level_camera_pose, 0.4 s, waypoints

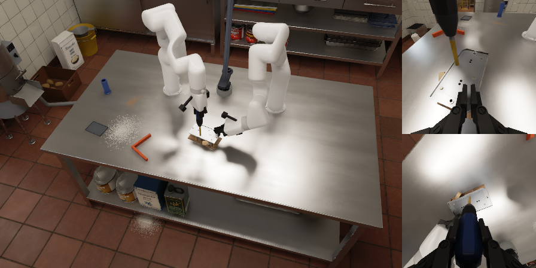R -60 1159 1147, -1 100 -2, -59 0 81, 32. L 40 1316 1161, -87 47 16, 18 0 98, 6. Camera 2156, -3 76 65, 100 4 0
R485790537499600498441500581032 L510829540413547516518500598006

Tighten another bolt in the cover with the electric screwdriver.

R485791537499600498441501581001 L510829541413547516518500598008
